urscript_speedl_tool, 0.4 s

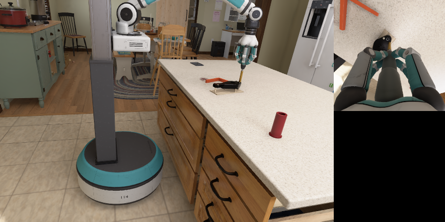R 460 243 1277, 0 100 0, 18 1 -98, 23, tips 0 -20 146, 20 -6 145, 12 16 146, -11 16 145, -18 -6 145. Base. Camera 1184, 3 41 91, 100 -6 0

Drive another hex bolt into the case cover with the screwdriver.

speedl(in_tool([-0.002, -0.001, 0.019, 0.00, 0.00, 0.00]), a=5)
rq_move(241)
set_thumb([0.000, 0.000, 0.000])
set_index([-0.003, -0.003, -0.003])
set_middle([0.000, 0.002, 0.002])
set_ring([0.000, 0.000, 0.000])
set_little([0.000, 0.000, 0.000])
set_base([0.000, 0.000, 0.000])
